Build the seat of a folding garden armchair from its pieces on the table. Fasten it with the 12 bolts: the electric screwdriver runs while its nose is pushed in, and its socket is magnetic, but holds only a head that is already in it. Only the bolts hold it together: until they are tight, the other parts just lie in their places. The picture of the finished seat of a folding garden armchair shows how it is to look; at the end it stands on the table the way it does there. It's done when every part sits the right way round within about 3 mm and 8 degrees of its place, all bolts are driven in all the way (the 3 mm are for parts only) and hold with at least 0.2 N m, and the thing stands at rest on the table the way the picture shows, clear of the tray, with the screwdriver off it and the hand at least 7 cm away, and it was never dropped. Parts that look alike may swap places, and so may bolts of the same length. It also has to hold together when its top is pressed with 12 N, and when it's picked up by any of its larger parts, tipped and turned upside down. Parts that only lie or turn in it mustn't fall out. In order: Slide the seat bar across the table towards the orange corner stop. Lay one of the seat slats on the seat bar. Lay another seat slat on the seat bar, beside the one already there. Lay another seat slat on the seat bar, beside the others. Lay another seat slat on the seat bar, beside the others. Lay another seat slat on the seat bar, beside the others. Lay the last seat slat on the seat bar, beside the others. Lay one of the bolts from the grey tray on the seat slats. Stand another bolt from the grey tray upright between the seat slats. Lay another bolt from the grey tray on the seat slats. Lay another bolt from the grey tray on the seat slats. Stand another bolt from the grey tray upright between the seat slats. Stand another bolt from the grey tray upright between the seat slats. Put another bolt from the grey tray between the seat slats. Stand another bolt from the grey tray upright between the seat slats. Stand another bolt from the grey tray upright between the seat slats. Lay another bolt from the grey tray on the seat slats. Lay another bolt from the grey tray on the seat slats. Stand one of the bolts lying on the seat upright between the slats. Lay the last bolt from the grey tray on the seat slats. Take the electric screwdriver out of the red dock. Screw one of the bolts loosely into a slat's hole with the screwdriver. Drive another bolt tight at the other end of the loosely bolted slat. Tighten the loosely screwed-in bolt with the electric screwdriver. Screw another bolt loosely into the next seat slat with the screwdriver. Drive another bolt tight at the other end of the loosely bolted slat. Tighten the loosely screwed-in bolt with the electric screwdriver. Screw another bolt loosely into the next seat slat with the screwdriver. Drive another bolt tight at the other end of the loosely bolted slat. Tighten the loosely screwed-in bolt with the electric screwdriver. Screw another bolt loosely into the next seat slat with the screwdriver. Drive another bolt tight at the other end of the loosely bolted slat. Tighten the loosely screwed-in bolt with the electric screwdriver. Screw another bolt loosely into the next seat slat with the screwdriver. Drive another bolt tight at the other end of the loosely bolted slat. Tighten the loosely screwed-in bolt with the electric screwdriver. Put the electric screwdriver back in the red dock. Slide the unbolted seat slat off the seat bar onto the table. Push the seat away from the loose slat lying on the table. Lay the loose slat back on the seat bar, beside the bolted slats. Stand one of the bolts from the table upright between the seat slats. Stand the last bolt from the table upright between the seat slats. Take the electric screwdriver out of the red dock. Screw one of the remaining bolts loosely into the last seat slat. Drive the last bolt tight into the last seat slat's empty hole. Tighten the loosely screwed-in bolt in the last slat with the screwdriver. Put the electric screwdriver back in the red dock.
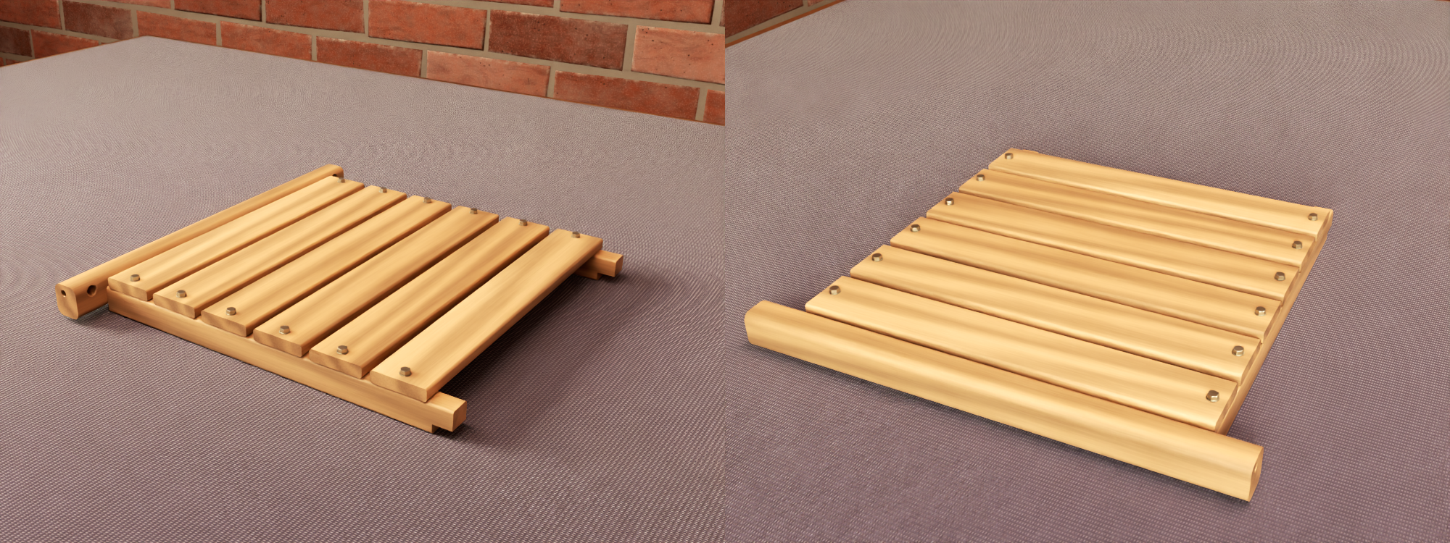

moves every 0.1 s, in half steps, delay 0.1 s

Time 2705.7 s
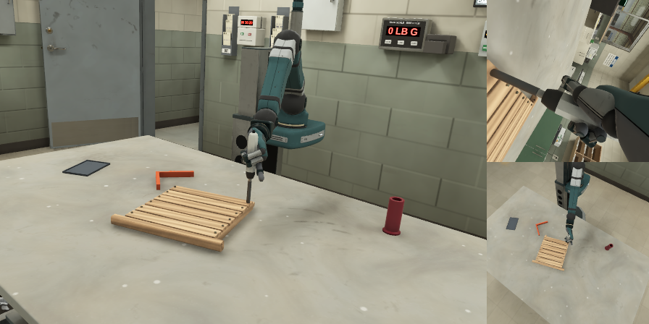C517 R505588529424538447556496417000t566595579i521532570m505534559e546508644

hold
hold
R496512500
hold
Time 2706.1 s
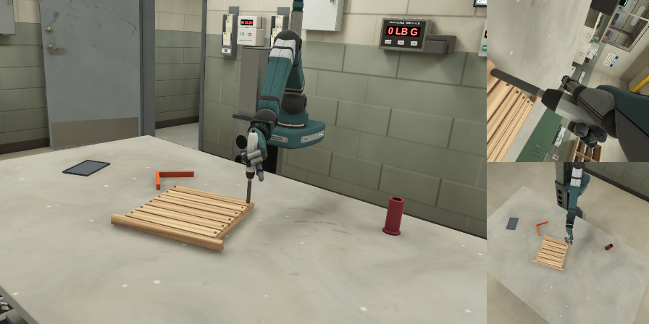C517 R505588529424538447556496417000t566595579i521532570m505534558e546508644

hold
hold
hold
hold
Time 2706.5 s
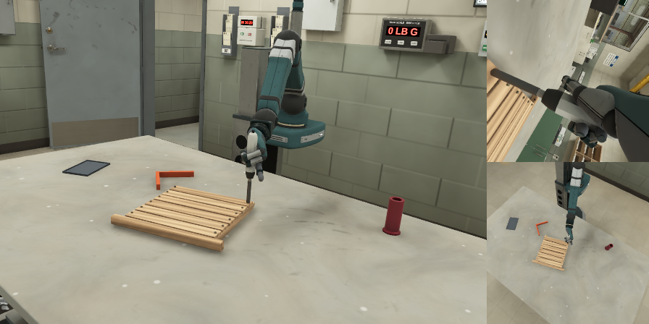C517 R505588529424539447556496417000t566596579i521532570m505534558e546508644

R498512502
hold
hold
R498514500
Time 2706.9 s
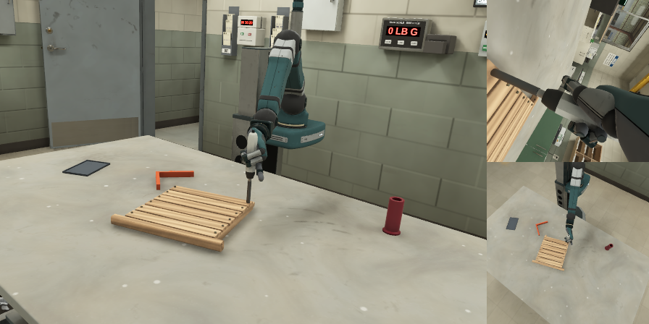C517 R505588529424539447556496417000t566596579i521532570m505534558e546508644

hold
R498512500
hold
hold
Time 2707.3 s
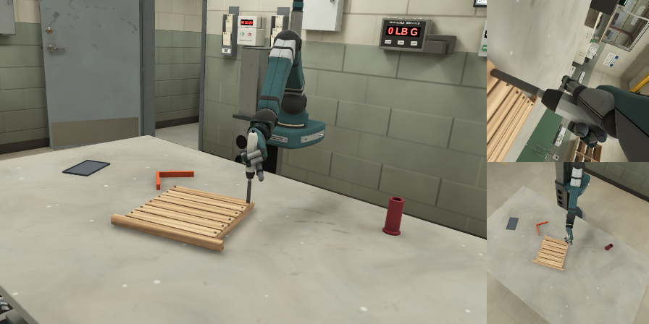C517 R505588529424539447556496417000t566596579i521532570m505534558e546508644

R498512502
hold
hold
hold
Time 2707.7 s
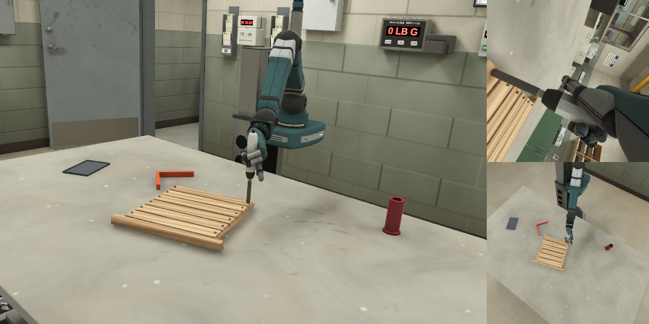C517 R505588529424538447556496417000t566596579i521532570m505534558e546508644

hold
hold
hold
hold
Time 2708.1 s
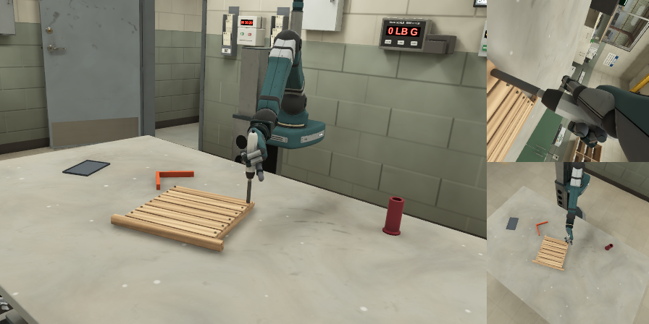C517 R505588529424538447556496417000t566596579i521532570m505534558e546508644

hold
hold
hold
hold
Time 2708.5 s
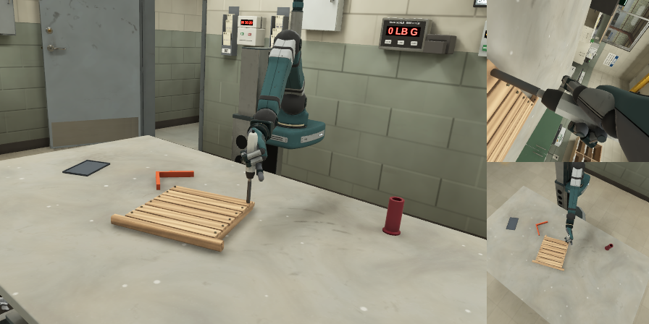C517 R505588529424538447556496417000t566596579i521532570m505534558e546508644

hold
hold
hold
hold
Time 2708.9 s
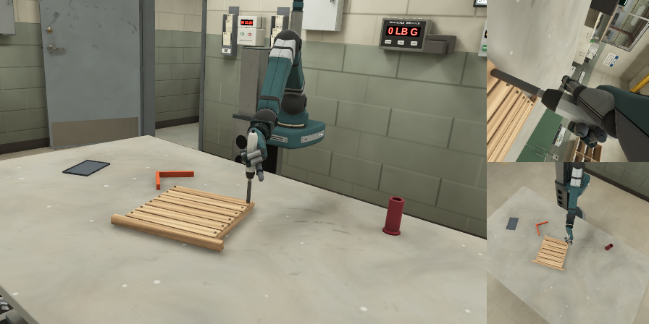C517 R505588529424538447556496417000t566596579i521532570m505534558e546508644

hold
hold
hold
hold
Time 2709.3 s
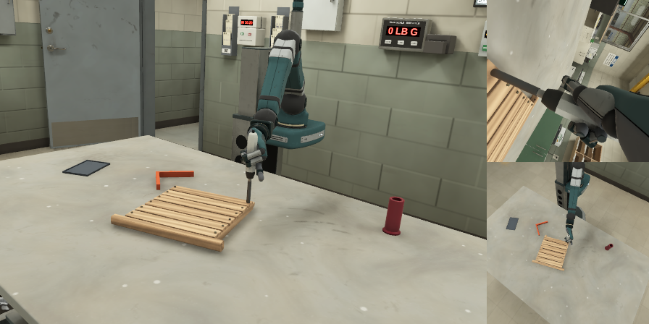C517 R505588529424538447556496417000t566596579i521532570m505534558e546508644

hold
hold
hold
hold
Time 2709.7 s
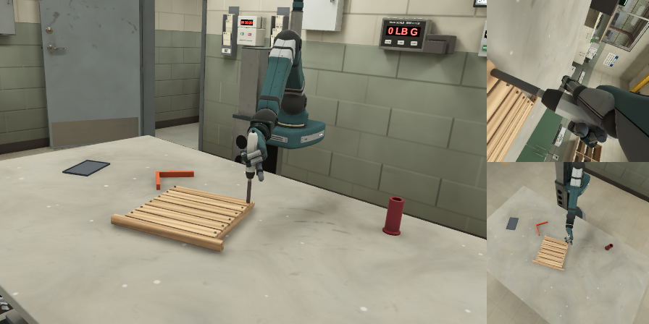C517 R505588529424538447556496417000t566596579i521532570m505534558e546508644

hold
hold
hold
hold
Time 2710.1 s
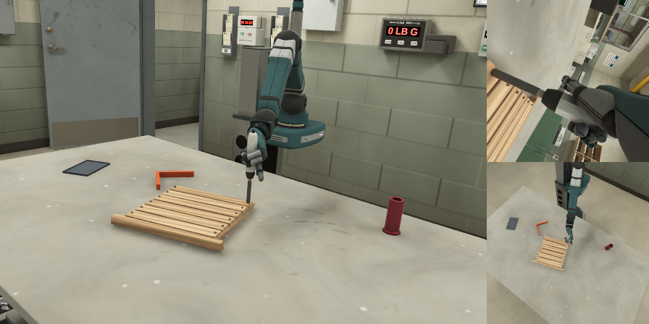C517 R505588529424538447556496417000t566596579i521532570m505534558e546508644

hold
hold
hold
hold
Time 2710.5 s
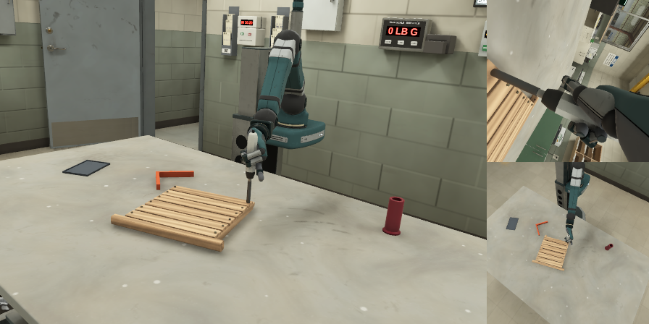C517 R505588529424539447556496417000t566596579i521532570m505534558e546508644

hold
hold
hold
hold
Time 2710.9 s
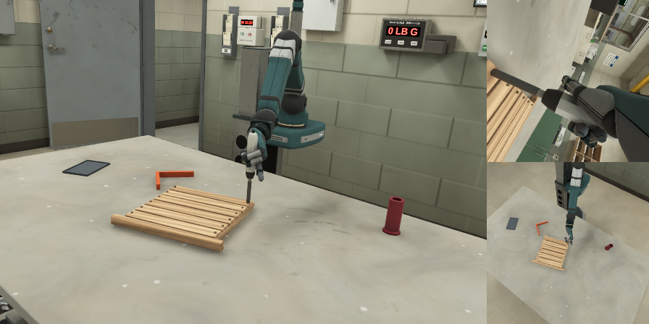C517 R505588529424538447556496417000t566596579i521532570m505534558e546508644

hold
hold
hold
hold
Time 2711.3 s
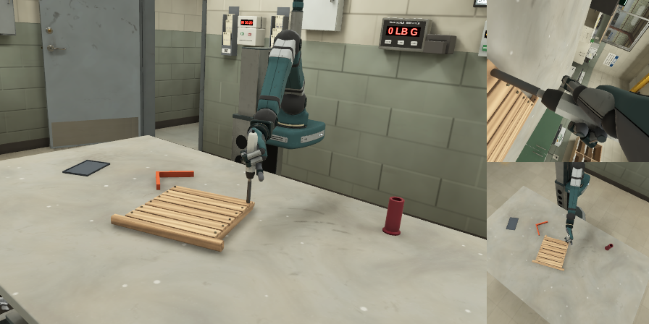C517 R505588529424538447556496417000t566596579i521532570m505534558e546508644

hold
hold
hold
hold
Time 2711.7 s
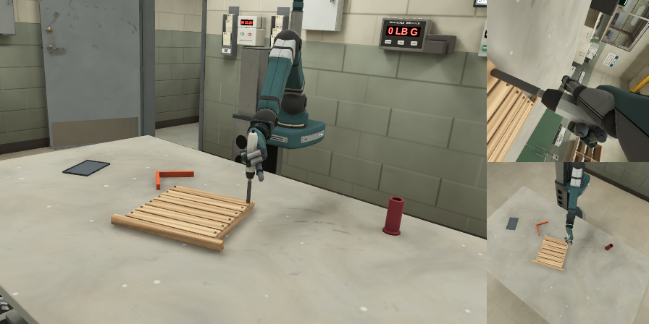C517 R505588529424539447556496417000t566596579i521532570m505534558e546508644

hold
hold
hold
hold
